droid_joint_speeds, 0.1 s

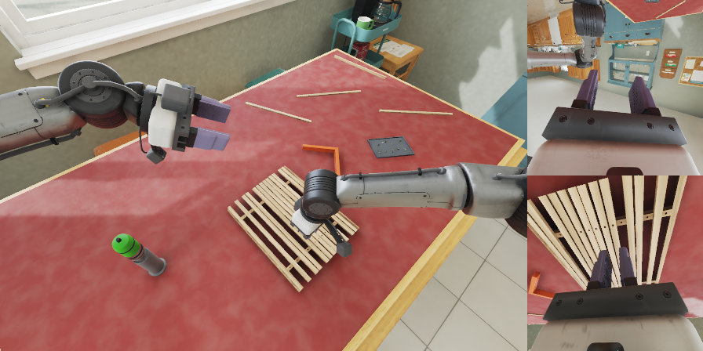R joints 94 34 -113 110 86 -69 38, 464 -129 88, -1 0 -100, -62 78 1, 16. L joints 112 44 -105 103 -23 35 -69, 529 57 387, 6 -91 -40, 99 0 15, 50. Torso joints 352. Base. Head -2 54. Camera 232 -3 651, 59 -3 -81, -4 -100 0

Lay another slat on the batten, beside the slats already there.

[-0.01, -0.02, 0.00, 0.02, -0.01, 0.01, 0.03, 0.83, 0.01, 0.02, -0.01, 0.03, -0.01, 0.00, 0.01, 0.47, 0.000, 0.063, 0.049, -0.29, 0.00, 0.00]
